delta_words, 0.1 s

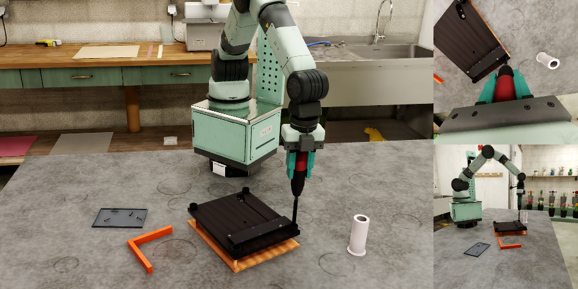R 206 487 934, -1 100 2, 100 0 8, 34. Camera 712, 0 40 92, 100 0 0

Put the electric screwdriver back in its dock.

R right 4 up 15 near 1 tipaway 0 close 34
